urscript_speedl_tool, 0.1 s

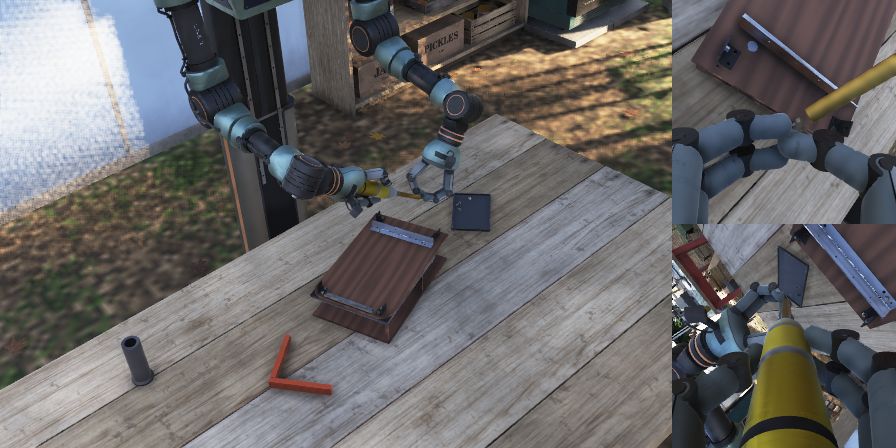R 15 1015 1368, 64 56 52, -68 73 5, 23, tips 0 -20 145, 12 21 146, -12 19 146. L 117 1118 1452, -43 83 -35, -90 -44 7, 0, tips 0 5 128, 12 -4 130, -12 -4 130. Base. Camera 2012, -5 63 78, 100 8 0

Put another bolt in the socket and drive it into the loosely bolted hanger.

speedl(in_tool([0.000, 0.003, 0.007, 0.00, 0.00, 0.00]), a=5) # right
rq_move(238) # right
set_thumb([0.000, 0.000, 0.000]) # right
set_index([0.000, 0.000, 0.000]) # right
set_middle([0.000, 0.000, 0.000]) # right
speedl(in_tool([0.000, 0.000, 0.000, 0.00, 0.00, 0.00]), a=5) # left
rq_move(255) # left
set_thumb([0.000, 0.000, 0.000]) # left
set_index([0.000, 0.000, 0.000]) # left
set_middle([0.000, 0.000, 0.000]) # left
set_base([0.000, 0.000, 0.00])
